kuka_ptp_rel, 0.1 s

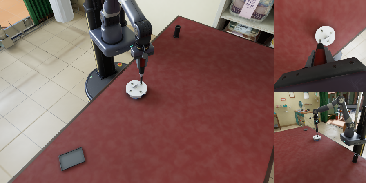R joints 8 33 72 0 74 2, 545 -68 204, 0 0 -100, -17 -98 0, 31. Torso joints 430. Base. Camera 1190 -524 966, -52 34 -78, 55 84 0

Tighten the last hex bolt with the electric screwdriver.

PTP_REL {A1 -0.08, A2 0.04, A3 0.28, A4 0.00, A5 -0.32, A6 0.08}
GRIP(0.0)
